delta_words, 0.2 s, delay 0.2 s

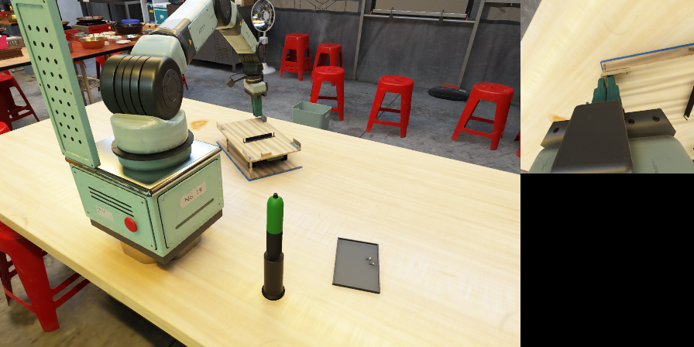R -14 485 1262, 8 100 4, 42 0 -91, 6. Camera 579, 0 51 86, 100 1 0

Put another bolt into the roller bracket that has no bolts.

R left 1 down 10 near 1 close 6
